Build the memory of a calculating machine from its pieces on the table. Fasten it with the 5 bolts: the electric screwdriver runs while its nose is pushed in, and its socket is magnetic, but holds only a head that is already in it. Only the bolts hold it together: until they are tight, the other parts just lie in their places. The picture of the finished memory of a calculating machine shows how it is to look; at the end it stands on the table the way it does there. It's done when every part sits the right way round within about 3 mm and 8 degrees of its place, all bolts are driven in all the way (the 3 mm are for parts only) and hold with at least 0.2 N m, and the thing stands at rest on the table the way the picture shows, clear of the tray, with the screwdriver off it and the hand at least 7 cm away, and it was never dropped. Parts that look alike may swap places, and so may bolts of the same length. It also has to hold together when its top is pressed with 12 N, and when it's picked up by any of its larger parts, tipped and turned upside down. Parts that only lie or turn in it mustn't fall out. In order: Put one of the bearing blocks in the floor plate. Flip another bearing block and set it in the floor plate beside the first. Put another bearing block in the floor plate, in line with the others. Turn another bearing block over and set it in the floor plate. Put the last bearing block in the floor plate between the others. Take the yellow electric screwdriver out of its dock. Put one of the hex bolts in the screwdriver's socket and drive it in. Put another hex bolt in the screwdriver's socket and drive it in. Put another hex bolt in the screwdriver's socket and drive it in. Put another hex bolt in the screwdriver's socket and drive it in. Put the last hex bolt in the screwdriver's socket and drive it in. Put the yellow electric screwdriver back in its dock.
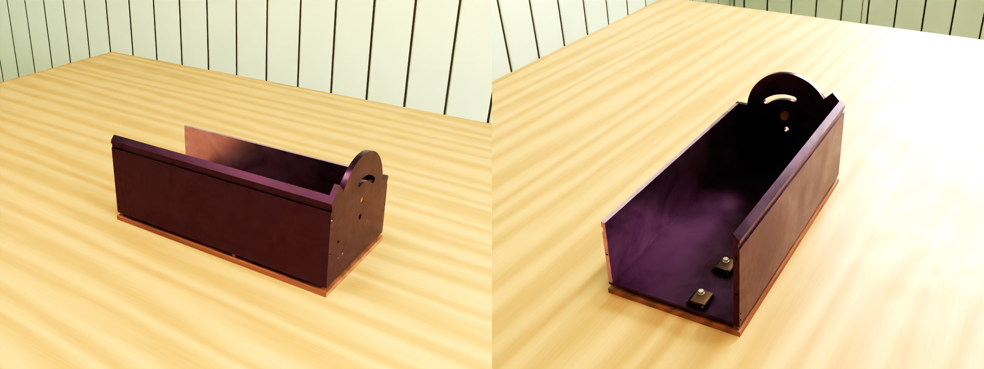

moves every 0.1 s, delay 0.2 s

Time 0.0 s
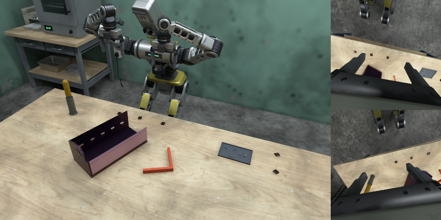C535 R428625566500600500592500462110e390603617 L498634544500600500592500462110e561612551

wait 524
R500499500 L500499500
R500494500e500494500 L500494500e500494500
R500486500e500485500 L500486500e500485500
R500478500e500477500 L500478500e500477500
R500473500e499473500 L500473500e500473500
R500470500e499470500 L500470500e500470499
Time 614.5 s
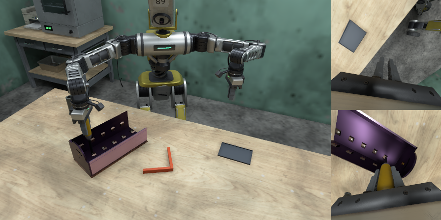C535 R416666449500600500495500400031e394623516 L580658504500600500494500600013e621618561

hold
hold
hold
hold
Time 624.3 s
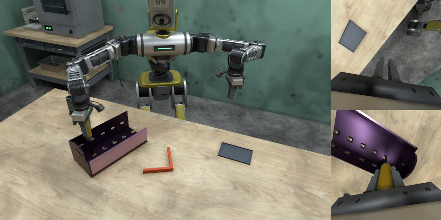C535 R417668449500600500495500400031e395625516 L580658504500600500494500600013e621619561

hold
hold
hold
hold
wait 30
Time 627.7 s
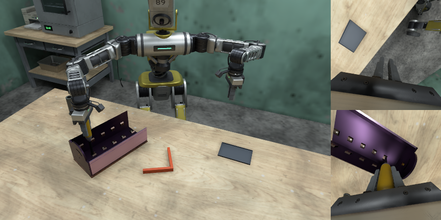C535 R417668449500600500495500400031e395625516 L580658504500600500494500600013e621619561

hold
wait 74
R500504500
R499499500
R500492500
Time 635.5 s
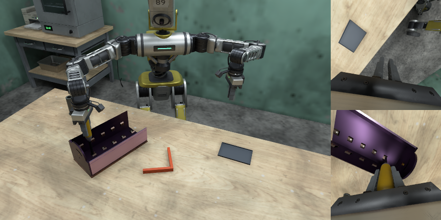C535 R417668449500600500495500400031e395625516 L580658504500600500494500600013e621619561

R500487500
R502478503
R505470507
R508466510
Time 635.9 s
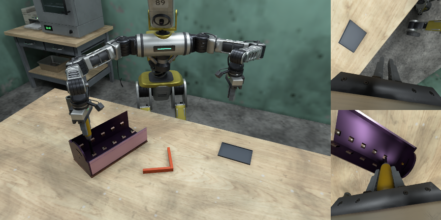C535 R417663449500600500495500400031e395623516 L580658503500600500494500600013e621619561

R511464513e497480502
R517461517e496472504 Le500500500
R522459521e497467505
R524461523e499469505 Le500504500
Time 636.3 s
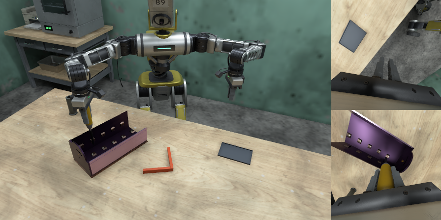C535 R421649453500600500495500400031e393614517 L580658503500600500494500600013e621617561

R523461522e501468505
R519467519e502471505
R515474516e503477504
R511480511501500500500
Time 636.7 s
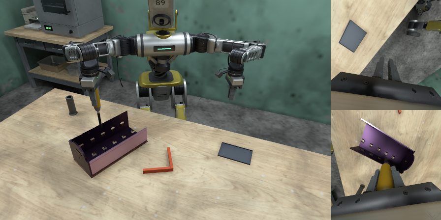C535 R430633463500600500495500400031e393602520 L580658503500600500494500600013e621619561

R507487507e502488502
R504493503
hold
hold
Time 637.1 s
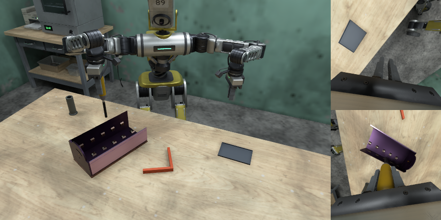C535 R434626467500600501495501400031e394596520 L580658503500600500494500600013e621618561

hold
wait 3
B500500498
R497499502500501500500 L498500498 B500500491
R491499505500503500500 L493500494500502500500 B500500479
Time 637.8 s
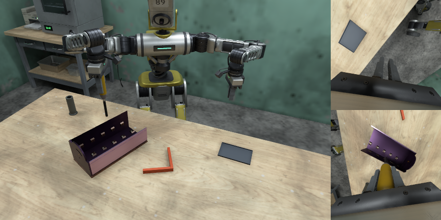C535 R434626467500600501495501400031e394597521 L579658503500600500494500600013e621618561

R483499509500504500500 L487500489500504500500 B500500466
R478499511500505499500 L483500486500505500500 B500500455
R477499513500505499500 L482500486500505500500 B500500445
R480499514500505500500 L483499488500505500500 B500500436
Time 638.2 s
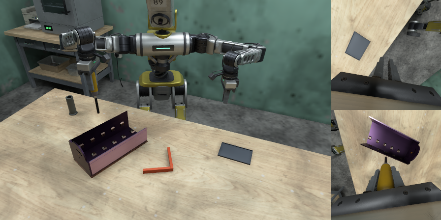C535 R414626479501600501478501403031e384598534 L563658490499600500511500599013e614618544

R483499514500504501500 L484499491499505500500 B500500430
R487499512500504500500 L486500493499504500500 B500500425
R490499510500503500500 L489500495500503500500 B500500423
R494499508500502500500 L492500497500502500500 B500500422
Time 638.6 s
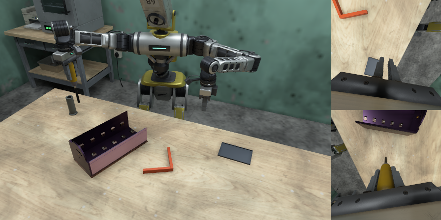C535 R389626502500600500455500411031e370600565 L537658477500600500535500594013e596618515

R497499504 L496500500 B500500424
R500499500 L500500501 B500500427
R503499496501499500500 L504500501500499500500 B500500433
R505499492501498500500 L508500501500498500500 B500500441
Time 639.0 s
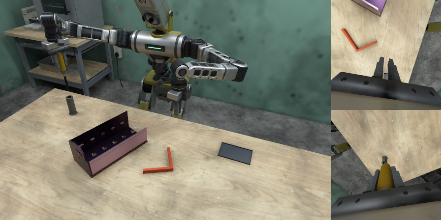C535 R368626533500600500433500426031e367601596 L504658470500600500558500581013e574618493

R507499487500497500500 L513500501500497500500 B500500451
R508499483500496500500 L517500500500496500500 B500500461
R509499480500495500500 L520500500500495500500 B500500473
R510499477500495500500 L522501500500495500500 B500500485
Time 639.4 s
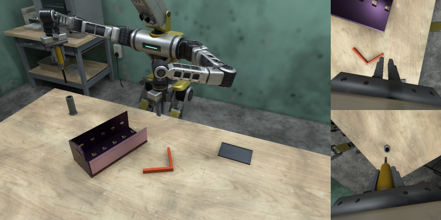C535 R363626545501600501427501432031e369599610 L493658470500600500565500576013e562619484

R511499475500495501500e504492480 L524501500500495500500
R510499478500495501500 L522500501500495500500
R507499484499496500500 L516500501500496500500
R504500492 L508500501
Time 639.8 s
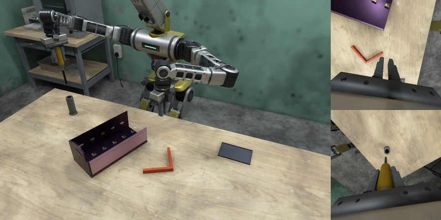C535 R366626538500600501430501428031e370597605 L499658470500600500561500579013e568619486

R501500497
R501499499
hold
hold
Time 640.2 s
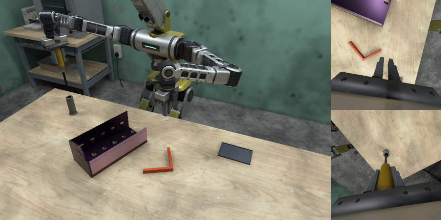C535 R367626536501600500432500427031e371597603 L501658470500600500560500580013e570619487

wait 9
R500500500
R500503499
R500507499e500498503
R500511499
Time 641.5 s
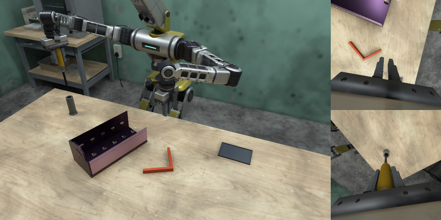C535 R367627536501600500431500427031e371597603 L501658470500600500560500580013e570619487

R500514499500499500500
R500516499
R499516499
R499515499e499503503
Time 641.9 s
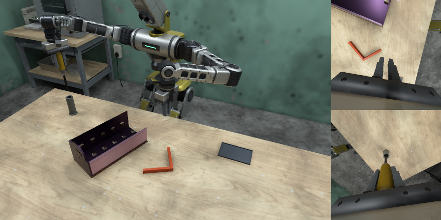C535 R367633535501600500432501427031e370598604 L501658470500600500560500580013e570618487

R500513499
R500508500
R500504501500500501500
hold
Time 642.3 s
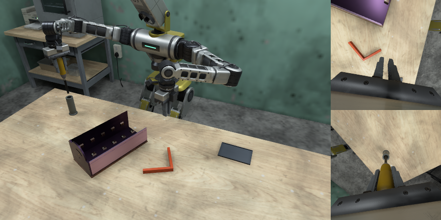C535 R367638535501600500432501427031e370599605 L501658470500600500560500580013e570618487

hold
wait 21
R500500500
R500501500
R499504500
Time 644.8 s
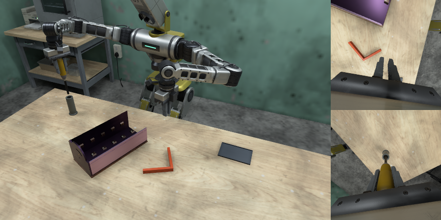C535 R367639535500600500432500427031e370600605 L501658470500600500560500580013e570618487

R499508501
R499514502499500499500
R500520502
R500524502
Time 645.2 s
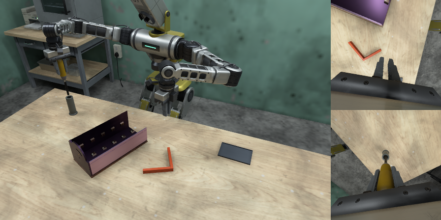C535 R367642535500600500432500426031e369601606 L501658470500600500560500580013e570618487

R500527501
R499529500
R499529500
R499526500
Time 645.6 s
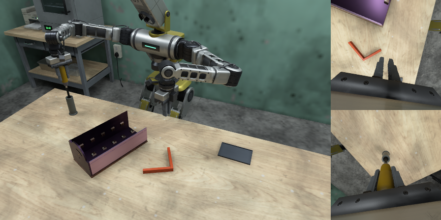C535 R366653536501600499432500427031e368606608 L501658470500600500560500580013e570618487

R500523500
R501519500
R501515500
R500511501
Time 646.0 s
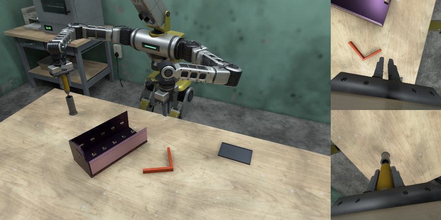C535 R366665536501600499432500426031e367610608 L501658470500600500560500580013e570618487

R500509501
R500507501
R500504500
R500501500
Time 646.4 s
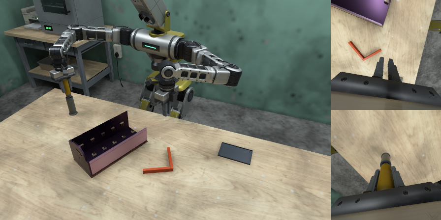C535 R366669536501600499432500426031e367612609 L501658470500600500560500580013e570618487

hold
hold
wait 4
R500500500500500500531
hold
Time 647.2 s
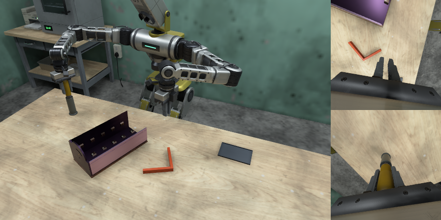C535 R366670536501600499432500427031e367612609 L501658470500600500560500580013e570618487

hold
hold
hold
hold
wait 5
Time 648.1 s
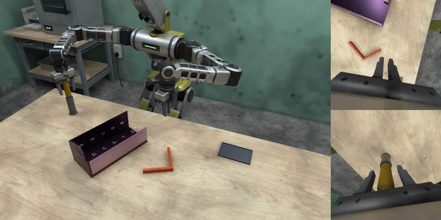C535 R366670536501600499432500427062e367612609 L501658470500600500560500580013e570618487

R500499500e501496499
R500496500
R500491500
R500483500
R500476500
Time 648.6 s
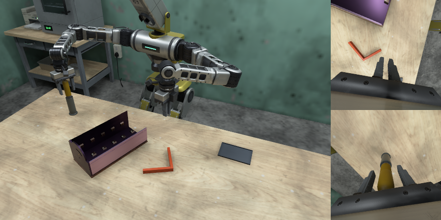C535 R366668536501600499432500426062e368610609 L501658470500600500560500580013e570620487

R500469500
R500466499
R500468499
R500473499
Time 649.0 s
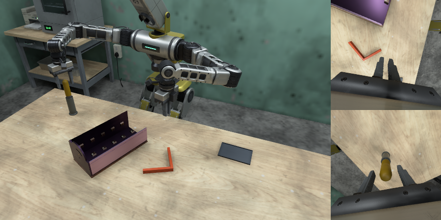C535 R366656536501600499432500427062e368606608 L501658470500600500560500580013e570619487

R500481500
R501488500
R500494500
R500498500
